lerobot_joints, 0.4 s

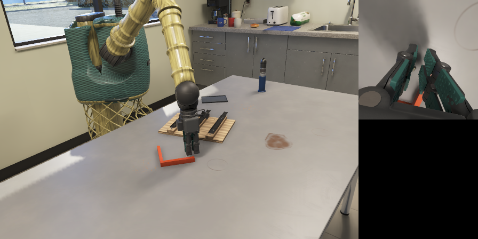R joints 136 27 -45 94 27 -40 89, 551 -779 799, 3 2 -100, 36 -93 -1, 15. Torso joints 522. Base. Camera 678 -1735 1374, -16 89 -42, 99 15 -6
{"j1.pos": 135.8, "j2.pos": 26.9, "j3.pos": -44.8, "j4.pos": 93.9, "j5.pos": 27.0, "j6.pos": -40.3, "j7.pos": 88.7, "grip.pos": 13, "t1.pos": 522.2, "forward.pos": 0.0, "left.pos": 0.0, "turn_left.pos": 0.0}

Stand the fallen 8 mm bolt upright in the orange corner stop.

{"j1.pos": 135.0, "j2.pos": 27.4, "j3.pos": -44.2, "j4.pos": 93.8, "j5.pos": 27.2, "j6.pos": -39.5, "j7.pos": 88.6, "grip.pos": 10, "t1.pos": 522.2, "forward.pos": 0.0, "left.pos": 0.0, "turn_left.pos": 0.0}
